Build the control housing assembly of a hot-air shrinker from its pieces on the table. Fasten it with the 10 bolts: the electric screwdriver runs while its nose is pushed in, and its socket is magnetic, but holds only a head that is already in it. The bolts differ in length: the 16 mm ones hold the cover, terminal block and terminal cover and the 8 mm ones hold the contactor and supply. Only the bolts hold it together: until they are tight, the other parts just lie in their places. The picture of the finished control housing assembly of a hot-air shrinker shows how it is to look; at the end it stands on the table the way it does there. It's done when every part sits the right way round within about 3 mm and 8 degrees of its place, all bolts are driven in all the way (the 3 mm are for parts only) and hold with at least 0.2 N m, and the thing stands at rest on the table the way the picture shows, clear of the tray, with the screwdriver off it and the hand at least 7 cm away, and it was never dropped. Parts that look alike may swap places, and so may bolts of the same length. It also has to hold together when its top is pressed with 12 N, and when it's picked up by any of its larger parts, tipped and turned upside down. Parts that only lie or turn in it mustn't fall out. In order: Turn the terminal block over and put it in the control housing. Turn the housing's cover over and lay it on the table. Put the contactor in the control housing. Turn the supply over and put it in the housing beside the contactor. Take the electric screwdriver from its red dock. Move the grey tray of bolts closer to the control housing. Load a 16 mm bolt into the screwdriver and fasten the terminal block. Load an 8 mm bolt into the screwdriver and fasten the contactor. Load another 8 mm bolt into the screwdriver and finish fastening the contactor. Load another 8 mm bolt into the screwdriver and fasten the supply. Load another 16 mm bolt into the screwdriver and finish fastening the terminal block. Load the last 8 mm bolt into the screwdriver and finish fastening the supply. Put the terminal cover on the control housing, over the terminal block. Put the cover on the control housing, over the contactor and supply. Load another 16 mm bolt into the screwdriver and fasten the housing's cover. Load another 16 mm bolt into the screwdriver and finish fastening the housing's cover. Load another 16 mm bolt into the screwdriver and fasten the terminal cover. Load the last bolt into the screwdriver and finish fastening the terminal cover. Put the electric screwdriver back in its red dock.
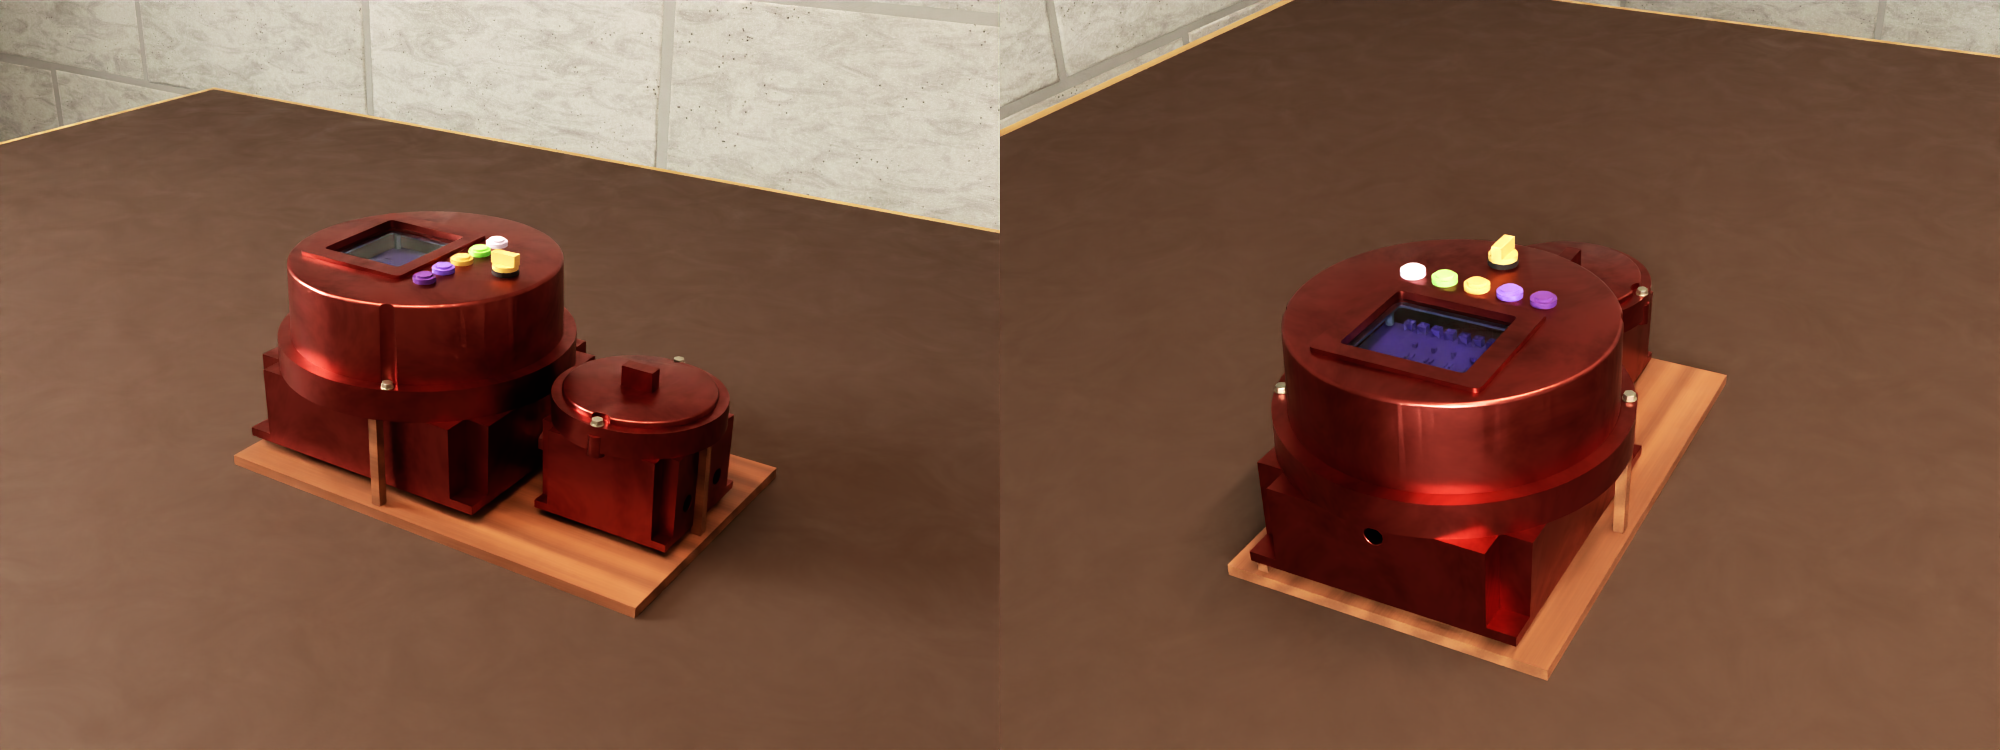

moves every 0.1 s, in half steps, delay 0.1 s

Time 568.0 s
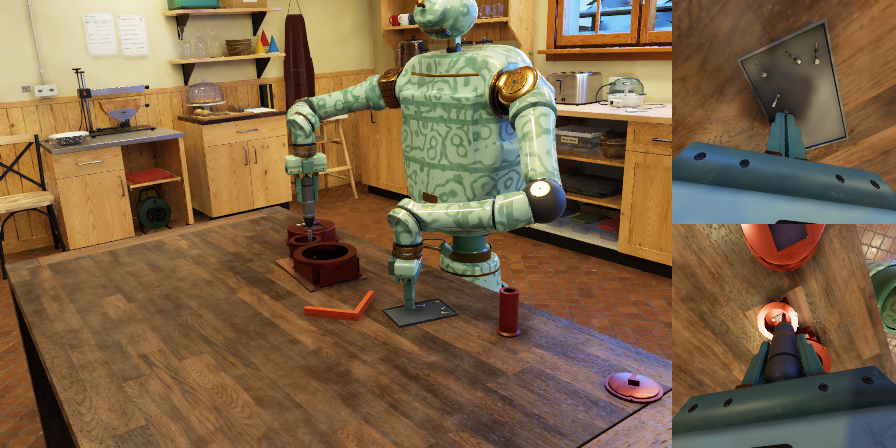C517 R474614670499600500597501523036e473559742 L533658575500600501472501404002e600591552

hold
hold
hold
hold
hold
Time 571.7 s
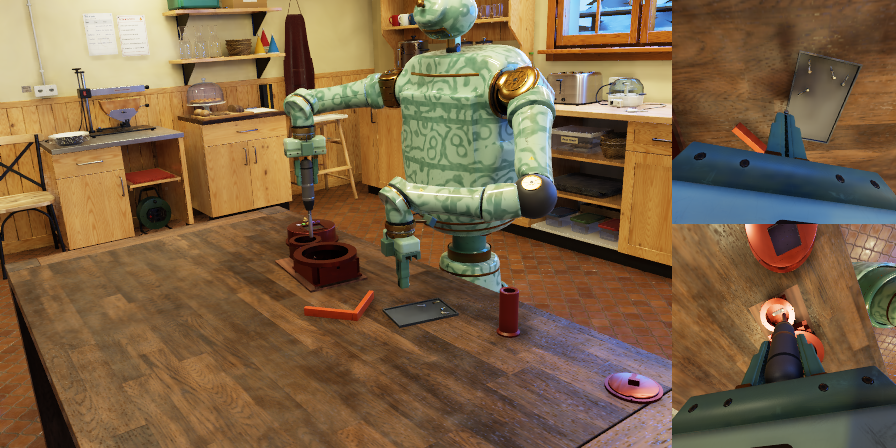C517 R475597668500600500597500523036e470549739 L529644582506600506542503409002e592586550

R533480447 L495478526526436472500
R533486444 L494480528530438470500
R534484446 L490482530532438474500
R536482447 L488482531534438478500
R536482447 L487482530538440484500e520514503
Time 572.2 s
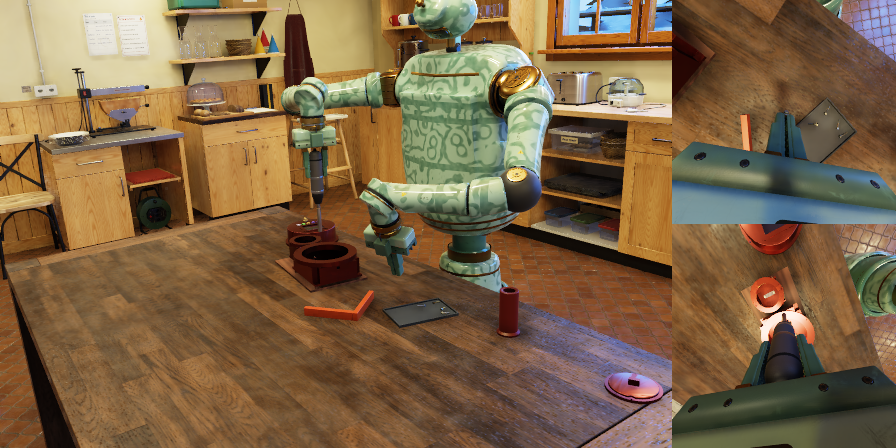C517 R483593654500600500597500523036e467546722 L527639590518590538587504451002e587583550

R535484444498502499500 L485484529541440489500
R535484444 L482488527543440493500
R535484444 L479488527542440497500
R535484444e505492434 L478488526542438502500
R536484447 L479488521542438507500
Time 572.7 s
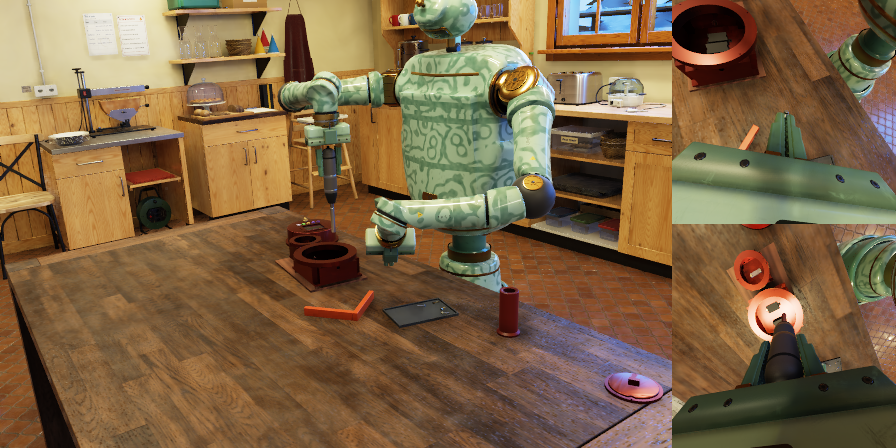C517 R492589639500600500598500522036e467543704 L522635597493567574600503506002e599590551

R534484446 L479488521542438514500
R534486446 L477490520538438519500
R534486446 L478490516535440520500
R536486447 L480492513533444520500
R536486447 L486494509525456517500
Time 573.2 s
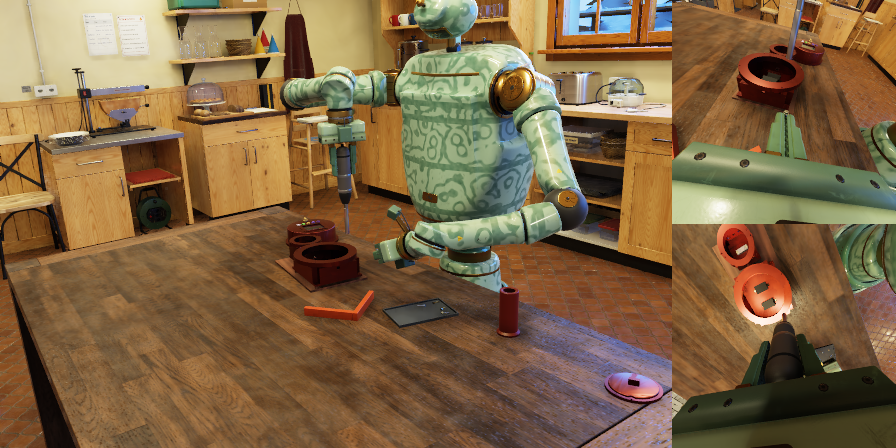C517 R501586624500600500597500522036e471539687 L516633602444535575580502560002e619600561

R536486447e525494441 L492496507517470511500
R534486446 L496496505508484506500
R534486446
R533488450
R531492453 L502500501
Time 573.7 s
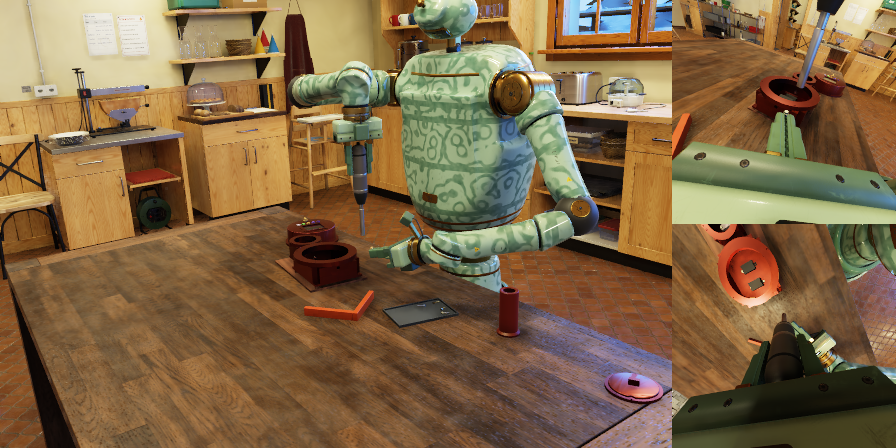C517 R510583610500600500597500522036e477537674 L514632603428523565567499574002e624604567

R521498466
R508506486
R498512499
R499510502
R500508500
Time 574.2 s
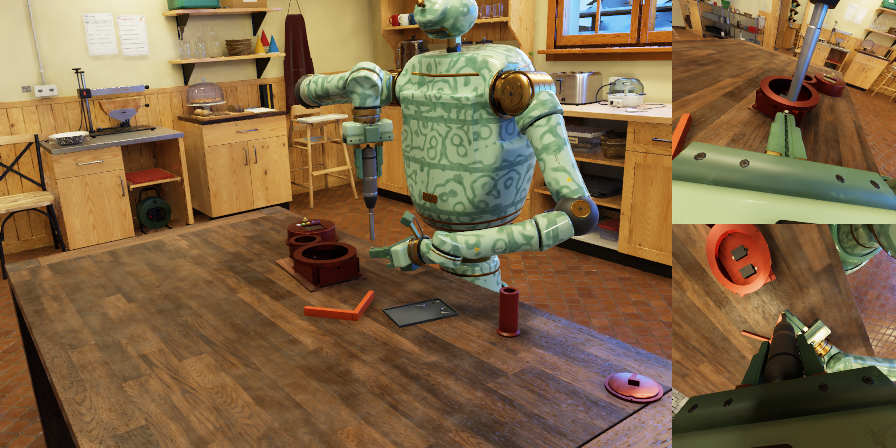C517 R514584603500600500597500522036e481537668 L514632603428523566567500574002e624604567

R502506501
hold
hold
R500498500
hold
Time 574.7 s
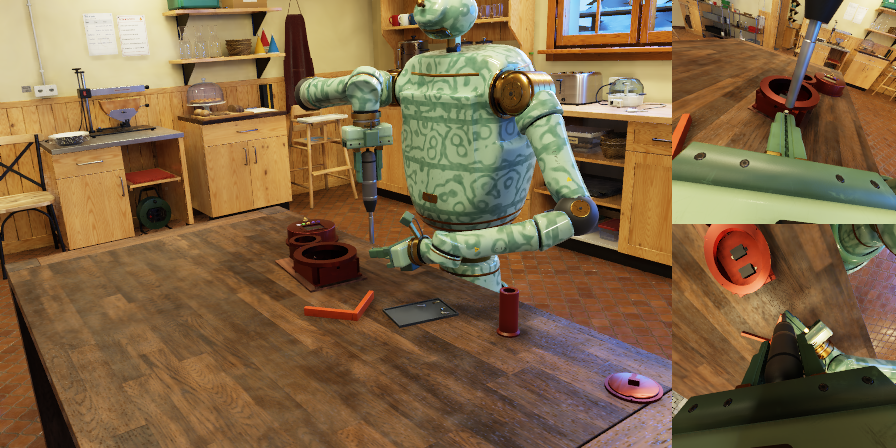C517 R514586603500600500597500522036e481539668 L514632603428523566567500574002e624604567

hold
hold
hold
hold
R502496501
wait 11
R500500500
R500504500
R500506500
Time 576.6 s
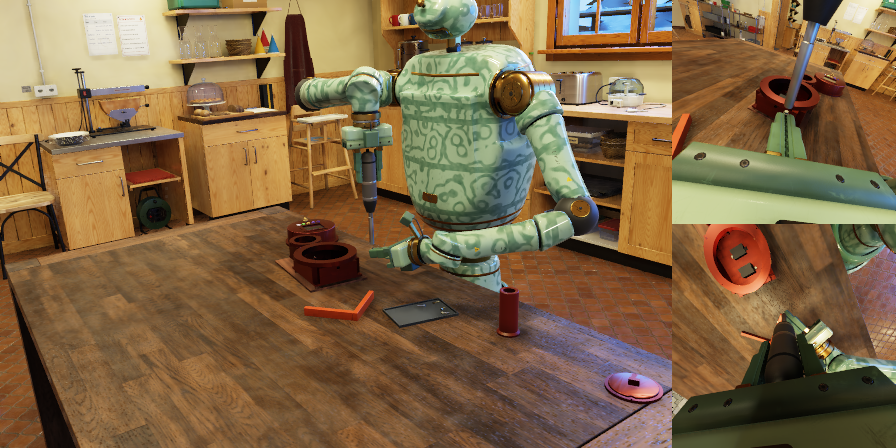C517 R514587603500600500597500522036e481539667 L514632603428523566567500574002e624604567

R499506502
R500504503
R502502501
R502500501
R502500501e501510498
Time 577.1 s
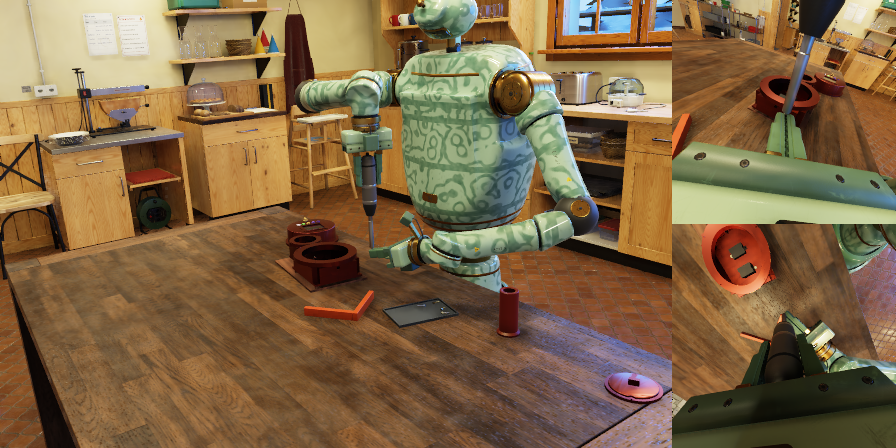C517 R514589603500600500597500522036e481540668 L514632603428523566567500574002e624604567

R502500501
R500502500500496500500
R500500500500470500500
R500498500500440500500
R500498500500424500500
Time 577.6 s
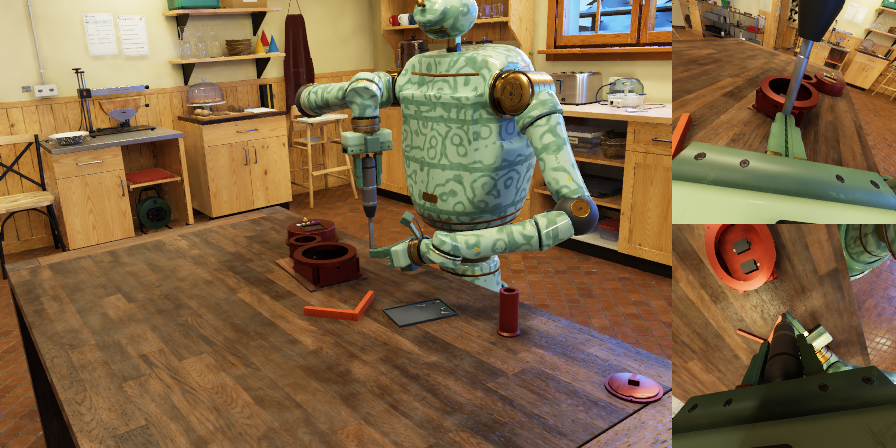C517 R514589603500600500590500543036e482544667 L514632603428523566567500574001e624604567

R500498500500420500500
R500498500500422500500e505536496
R500498500498422499500
R501498498498422499500
R501498498500428500500
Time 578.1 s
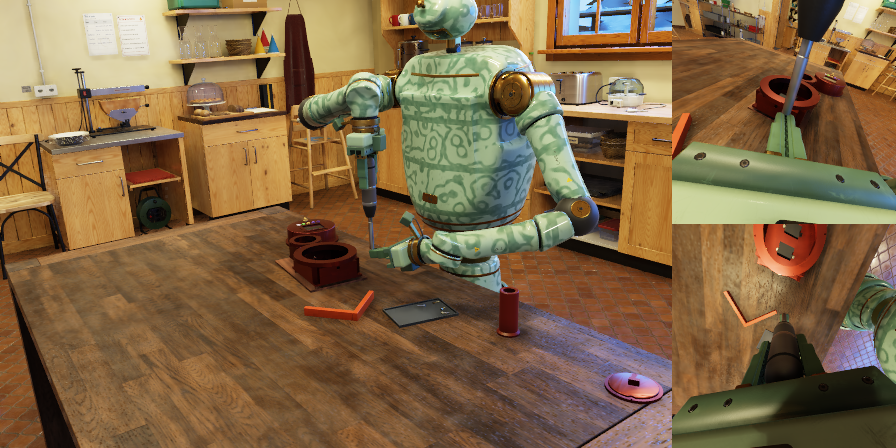C517 R514589603501600501537499593036e483552666 L514632603428523566567500574001e624604567

R503498500499480502500
R502498501497542500500e496492505
R500498503498574499500
R500498503500578500500
R503496502500580500500
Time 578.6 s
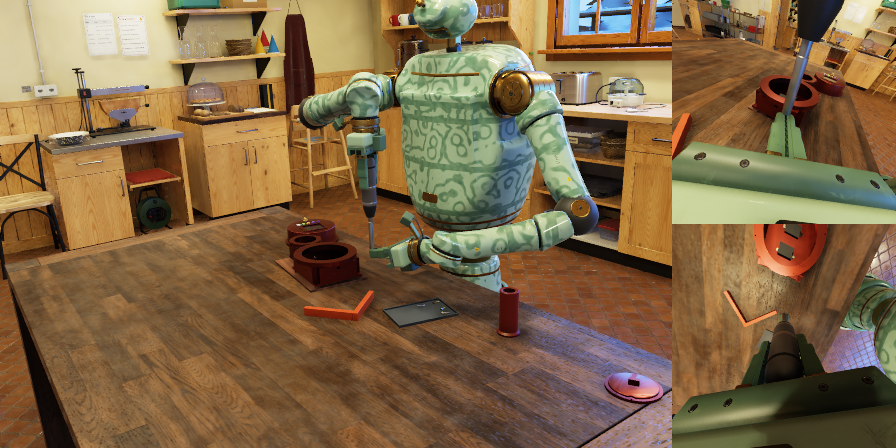C517 R514590603501600500563499578036e482549667 L514632603428523566567500574002e624604567

R503496502500578500500e494472505
R503496502500580500500
R500496503500574500500
R500494503500548500500
R500494500
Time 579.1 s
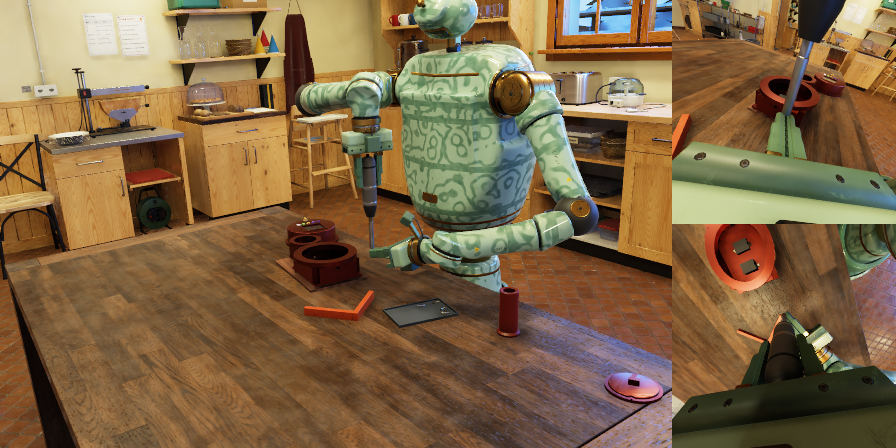C517 R514589603500600500597500524036e481541668 L514632603428523566567500574001e624604567

R502494501500502500500
hold
hold
hold
hold
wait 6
